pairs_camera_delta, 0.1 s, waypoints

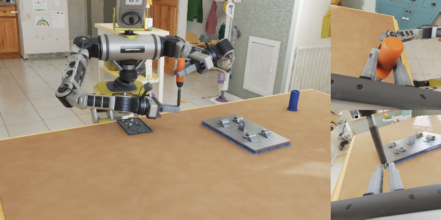R 42 -5 1354, 94 8 32, 27 33 -90, 14. L 50 -141 1307, -86 48 -19, -38 -32 87, 30. Base. Camera 1285, 4 -94 -34

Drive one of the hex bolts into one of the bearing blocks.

R: position x=-9 y=+3 z=-1 rotation rx=+0.0 ry=+0.0 rz=+0.0 | L: position x=+6 y=-7 z=-5 rotation rx=+0.0 ry=-0.2 rz=+0.0 grip=-10 | base forward=+0 left=+0 turn_left=+0.0
